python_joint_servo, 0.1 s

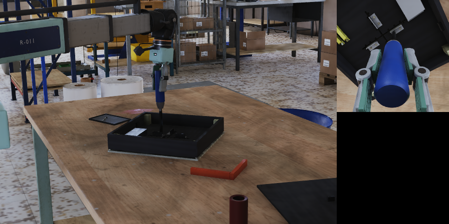R joints -28 90 158 158 1 -98 14, 708 352 195, -12 -4 -99, -25 97 -1, 31. Torso joints 685. Base. Camera 16 -1396 583, 37 90 -25, 92 -39 -2
arm.servo_j([-0.487, 1.577, 0.158, 0.158, 0.012, -1.706, 0.240])
arm.gripper.move(0.031)
torso.move(0.685)
base.move(0.000, 0.000, 0.000)

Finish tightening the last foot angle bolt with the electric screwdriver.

arm.servo_j([-0.487, 1.572, 0.159, 0.159, 0.015, -1.703, 0.239])
arm.gripper.move(0.022)
